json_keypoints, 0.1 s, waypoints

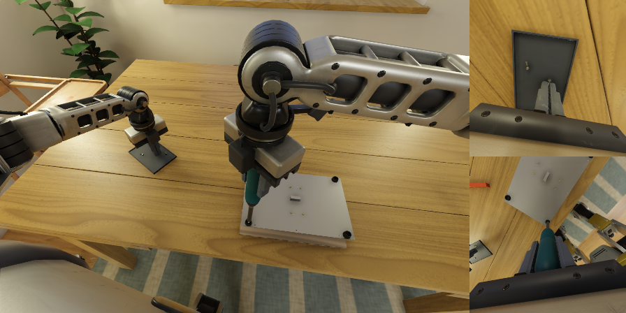R 309 49 238, -1 0 -100, -56 -83 0, 31. L 471 423 15, 0 0 -100, 89 -46 0, 2. Base. Head 18 50. Camera 113 23 539, 61 20 -77, 31 -95 0
{"right": {"points": [309.6, 49.2, 357.7, 323.2, 70.1, 237.6, 294.6, 28.0, 237.8]}, "left": {"points": [470.5, 423.2, 135.0, 480.3, 418.0, 15.0, 461.0, 428.1, 15.0]}, "base": [0.0, 0.0, 0.000], "head": [0.312, 0.873]}

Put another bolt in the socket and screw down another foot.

{"right": {"points": [309.6, 49.4, 359.0, 320.4, 66.2, 239.0, 297.5, 32.4, 239.1]}, "left": {"points": [471.3, 423.4, 134.3, 480.3, 418.6, 14.3, 462.5, 427.9, 14.2]}, "base": [0.1, 0.1, 0.000], "head": [0.298, 0.869]}
